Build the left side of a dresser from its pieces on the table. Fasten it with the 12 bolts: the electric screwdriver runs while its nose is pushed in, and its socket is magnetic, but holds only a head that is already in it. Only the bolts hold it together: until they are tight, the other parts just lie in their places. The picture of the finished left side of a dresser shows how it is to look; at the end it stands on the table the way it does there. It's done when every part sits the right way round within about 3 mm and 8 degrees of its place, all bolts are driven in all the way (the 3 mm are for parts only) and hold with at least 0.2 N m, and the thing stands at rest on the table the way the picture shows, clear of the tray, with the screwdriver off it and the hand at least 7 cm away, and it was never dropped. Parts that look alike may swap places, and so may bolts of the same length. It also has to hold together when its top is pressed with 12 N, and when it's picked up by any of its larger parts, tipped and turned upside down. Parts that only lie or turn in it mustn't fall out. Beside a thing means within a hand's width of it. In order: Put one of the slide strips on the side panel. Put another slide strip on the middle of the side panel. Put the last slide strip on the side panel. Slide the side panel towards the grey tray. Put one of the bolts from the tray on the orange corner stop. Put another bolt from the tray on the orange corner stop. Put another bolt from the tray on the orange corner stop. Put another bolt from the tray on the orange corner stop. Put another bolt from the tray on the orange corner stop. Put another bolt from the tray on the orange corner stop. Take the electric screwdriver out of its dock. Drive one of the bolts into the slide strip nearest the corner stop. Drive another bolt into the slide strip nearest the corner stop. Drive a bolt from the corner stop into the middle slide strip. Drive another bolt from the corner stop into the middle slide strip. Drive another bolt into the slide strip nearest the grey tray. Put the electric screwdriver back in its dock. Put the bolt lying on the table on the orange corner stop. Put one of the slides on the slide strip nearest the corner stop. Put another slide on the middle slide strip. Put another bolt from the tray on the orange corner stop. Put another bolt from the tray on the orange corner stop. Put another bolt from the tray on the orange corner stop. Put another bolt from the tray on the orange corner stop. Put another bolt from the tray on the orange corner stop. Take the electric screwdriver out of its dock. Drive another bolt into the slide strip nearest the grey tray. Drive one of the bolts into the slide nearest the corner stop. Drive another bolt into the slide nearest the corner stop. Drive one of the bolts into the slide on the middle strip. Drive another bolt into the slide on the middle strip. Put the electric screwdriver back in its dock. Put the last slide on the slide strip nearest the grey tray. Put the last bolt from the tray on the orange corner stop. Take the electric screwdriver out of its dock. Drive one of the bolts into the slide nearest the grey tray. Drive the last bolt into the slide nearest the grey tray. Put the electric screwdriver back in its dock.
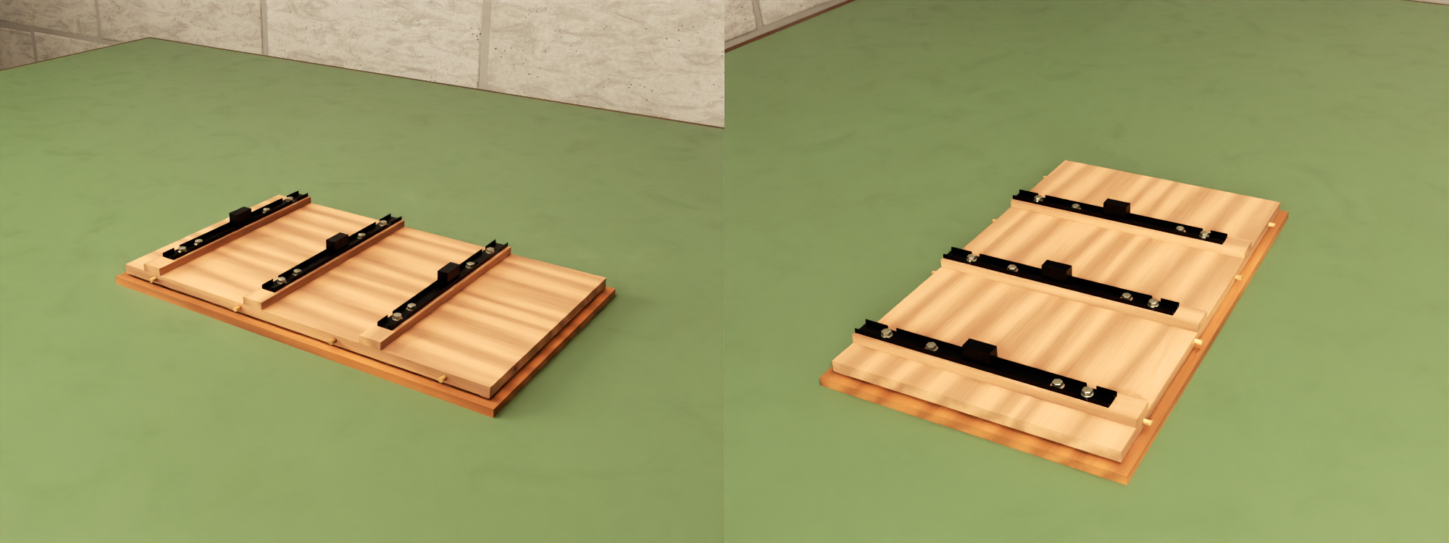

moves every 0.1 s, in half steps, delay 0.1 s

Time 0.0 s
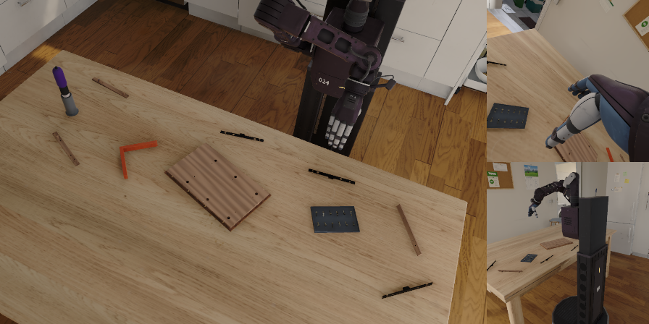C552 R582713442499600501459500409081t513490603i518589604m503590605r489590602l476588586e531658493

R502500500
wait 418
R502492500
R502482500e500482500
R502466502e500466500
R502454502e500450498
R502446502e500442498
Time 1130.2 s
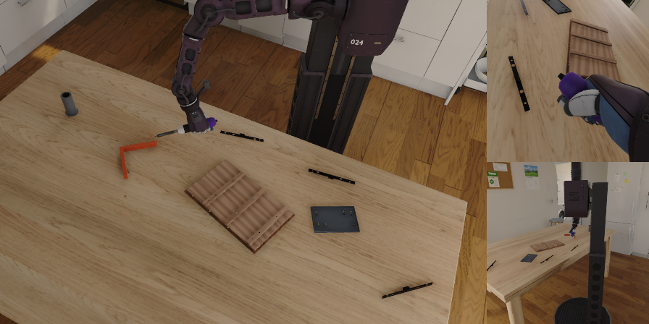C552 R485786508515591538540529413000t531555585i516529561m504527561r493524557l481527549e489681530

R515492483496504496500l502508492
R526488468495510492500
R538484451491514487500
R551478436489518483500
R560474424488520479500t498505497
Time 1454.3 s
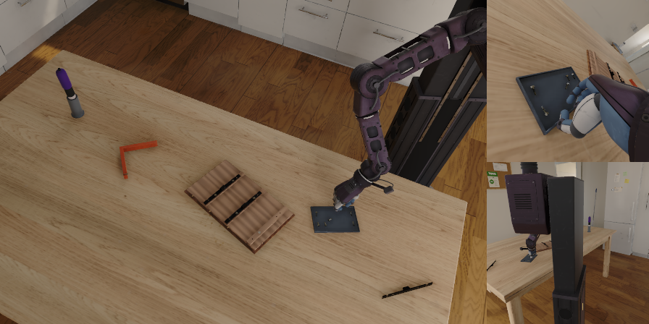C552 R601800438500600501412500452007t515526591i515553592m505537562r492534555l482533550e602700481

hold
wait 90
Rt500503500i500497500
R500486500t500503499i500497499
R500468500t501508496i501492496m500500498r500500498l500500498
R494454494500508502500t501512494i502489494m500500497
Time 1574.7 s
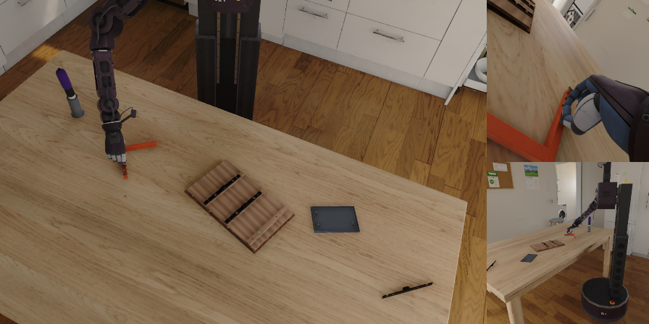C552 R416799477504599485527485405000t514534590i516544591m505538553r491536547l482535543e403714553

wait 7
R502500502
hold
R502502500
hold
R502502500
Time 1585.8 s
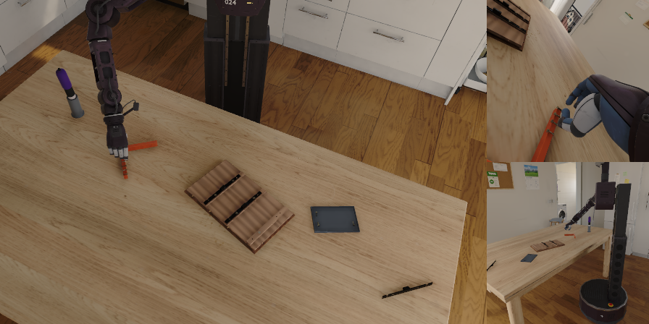C552 R422786472504599485527485405002t514529590i515550592m506537562r492534555l482533550e406701547

B525554500
B527559500
B528563500
B529565500
B530566500
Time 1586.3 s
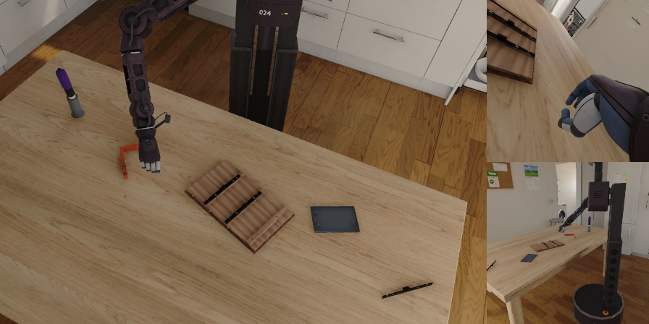C552 R451787459504599485527485405002t514529590i515550592m506537562r492534555l482533550e435701534

B531567500
B530567500
B530566500
B528562500
B527559500
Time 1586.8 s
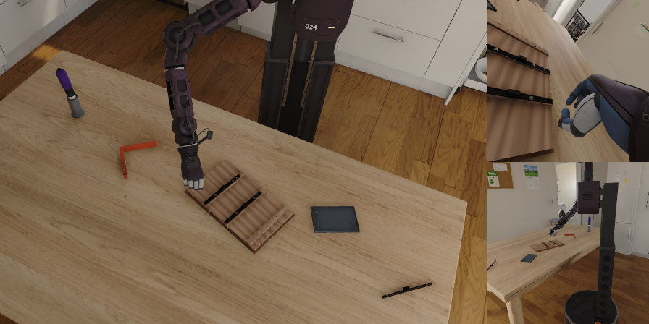C552 R486787444503599485527485405002t514529590i515550592m506537562r492534555l482533550e469701519

B524553500
B522549500
B519543500
B516535500
B512528500
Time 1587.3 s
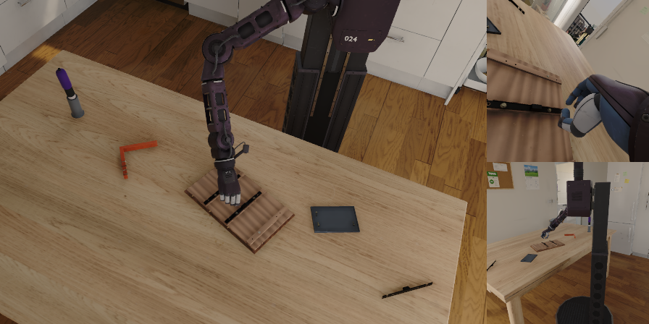C552 R511787432503599485527485405002t514529590i515550592m506537562r492534555l482533550e497701507

B509520500
B505511500
hold
hold
hold
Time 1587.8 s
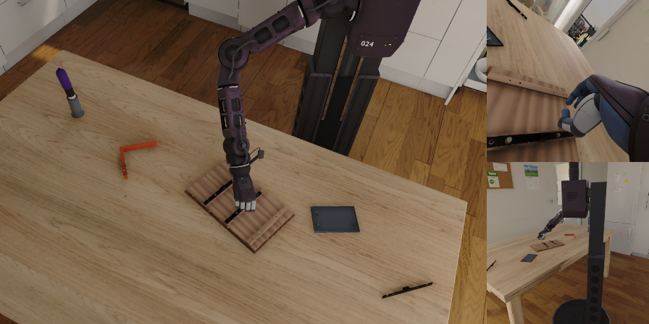C552 R522787427503599485527485405002t514529590i515550592m506537562r492534555l482533550e506701503

hold
hold
hold
hold
hold
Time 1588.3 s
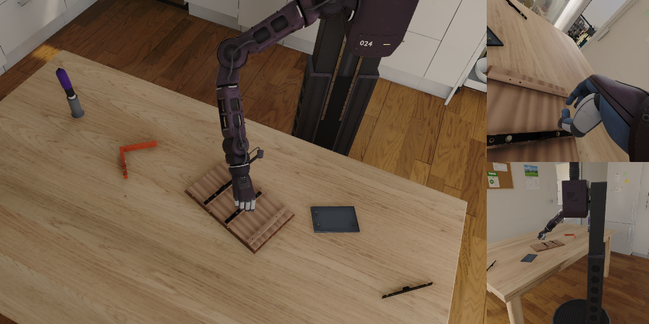C552 R522786428503599485527485405002t514529590i515550592m506537562r492534555l482533550e506701503

hold
hold
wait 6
R506498500500498500500
R520500502502488500500
R542502501504476500500
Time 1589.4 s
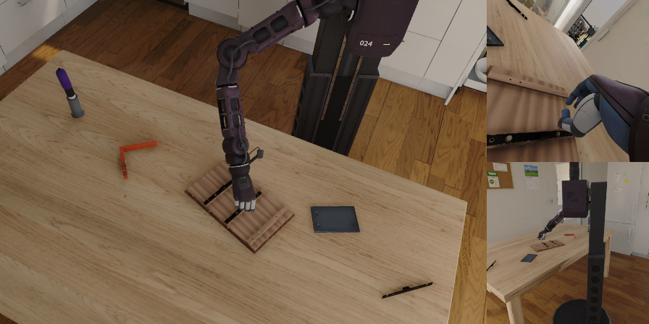C552 R522786428504599485528485405002t514529590i515550592m506537562r492534555l482533550e506701503

R566504501506462500500
R586504499508452501500
R598504501510444503500
R606504502510440505500
R606506504510438507500
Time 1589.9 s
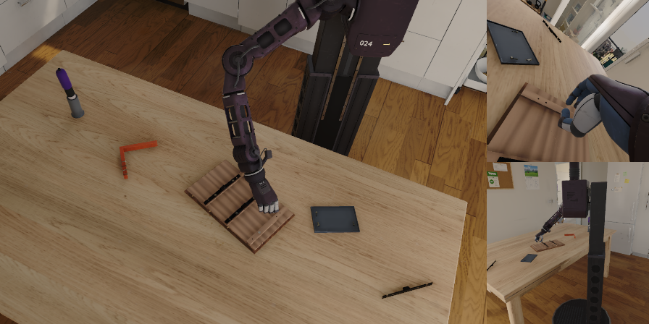C552 R540788428506600493560491421002t514529590i515550592m506537562r492534555l482533550e509701496

R606506502509438509500
R604504502507438513500
R602502502505438514500
R596504505505440516500
R590504507505444518500
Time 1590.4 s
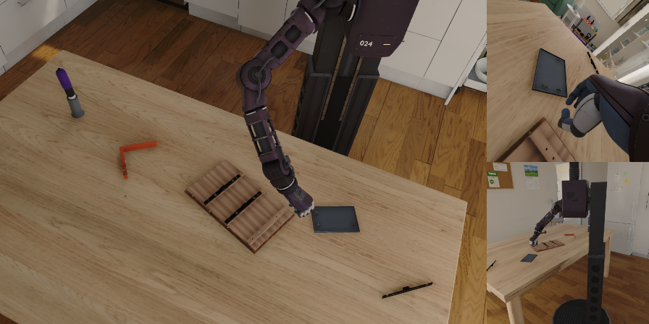C552 R565789429499600501592502461002t514529590i515550592m506537562r492534555l482533550e520701481

R578506508503450518500
R566510507501456516500
R542524505501472510500
R522538502500486504500
R508542503
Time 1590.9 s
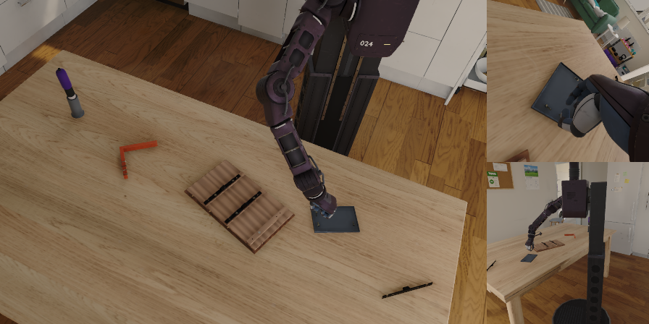C552 R579793430486599500599514495002t514529590i515550592m506537562r492534555l482533550e535702469

R502534502
R502518502
hold
hold
R500500502500500502500
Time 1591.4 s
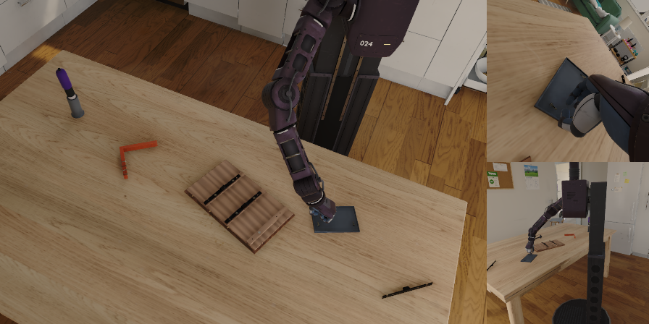C552 R580799430486599500599514496002t514529590i515550592m506537562r492534555l482533550e540708470

hold
hold
R502498500
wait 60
R502500502
R501506508500502500500
R501514516
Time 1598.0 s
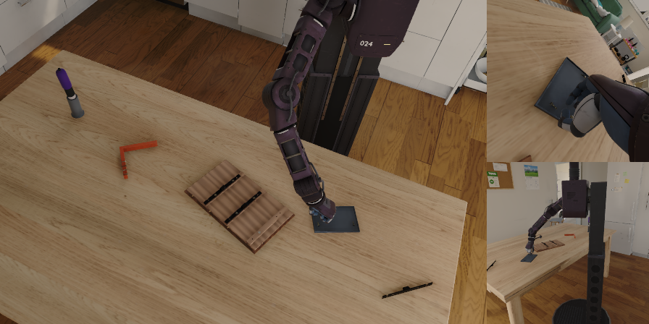C552 R579799430486599500599514496002t514529590i515550592m506537562r492534555l482533550e540708470

R498518520500504500500
R499518516
R499516510
R502512504
R502506502
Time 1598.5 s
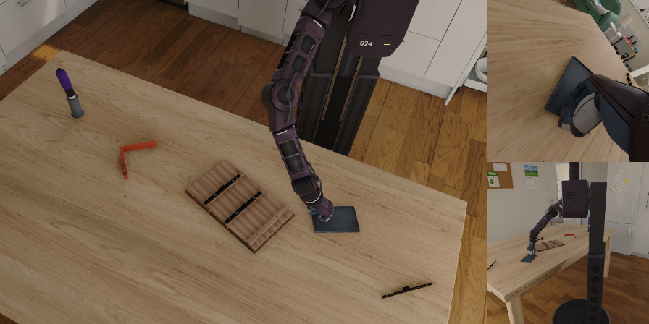C552 R579803433486599500599514494002t514529590i515550592m506537562r492534555l482533550e540710472

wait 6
Rt500502499i500498499m500500499r500500499l500500499
Rm500500498r500500498l500500498
hold
Rm500500498r500500498
hold
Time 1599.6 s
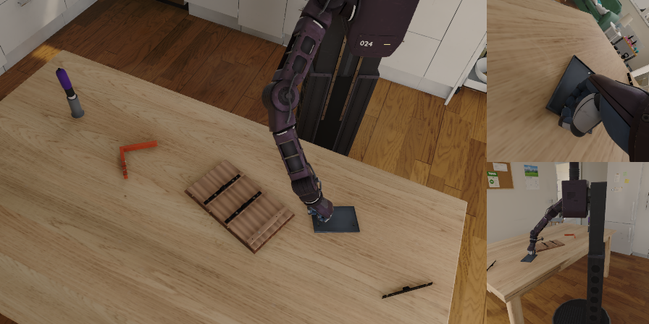C552 R579804433486599500599514494000t514530590i515548591m506537560r492534553l482533548e540711472

Rm500500499l501501499
R504500500500500498500
R508500501498500494500
R510500503499500492500m500500499
R510500503499502492500i500499500
R508500503501500492500
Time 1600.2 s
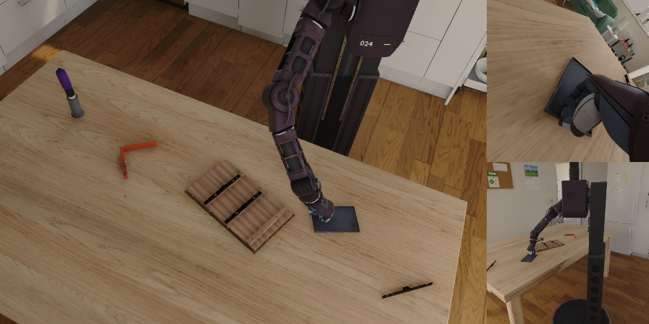C552 R580804433490599500599510494000t515531589i515548591m506537559r492534553l482534547e540712473

R510500503501500492500t500501500
R510500503499500492500
R512500503499500492500t500500501i500501501m500499503r500500502l500499502
R510502503499500492500
R510502503501500492500l500499502
